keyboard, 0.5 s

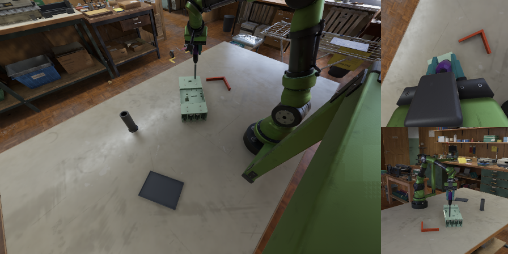R 27 306 700, 4 87 50, 100 0 -9, 31. Camera 536, 0 81 58, 100 0 0

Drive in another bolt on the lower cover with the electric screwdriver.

> f5 x31
